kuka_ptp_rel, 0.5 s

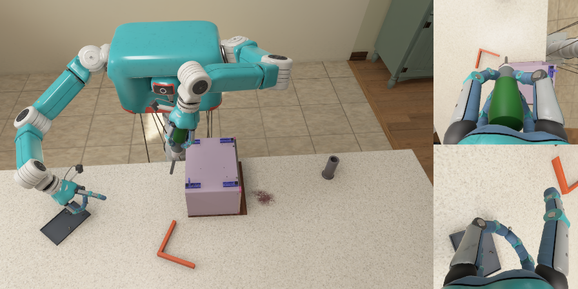R joints 51 51 -31 80 92 -90 32, 531 -275 96, -1 50 -87, 100 -5 -4, 0, tips 0 -4 110, 80 0 120, 0 7 110, -76 0 122. L joints 108 43 -65 81 -70 91 -74, 491 63 357, 9 -26 -96, -77 -63 10, 28, tips 0 23 122, 21 0 123, 0 -19 122, -21 0 122. Torso joints 370. Base. Camera 1139 148 1088, -65 2 -76, 5 100 -1

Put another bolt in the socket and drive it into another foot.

R: PTP_REL {A1 -4.40, A2 -7.25, A3 3.12, A4 7.25, A5 3.80, A6 7.99, A7 3.87}
R: SET_index({index_x -2.0, index_y 0.0, index_z 1.0})
R: SET_ring({ring_x -0.1, ring_y 0.0, ring_z -1.1})
L: PTP_REL {A1 -14.24, A2 2.92, A3 -0.01, A4 22.64, A5 -14.16, A6 -24.98, A7 8.25}
L: GRIP(13.6)
L: SET_middle({middle_x 0.0, middle_y 1.0, middle_z -0.5})
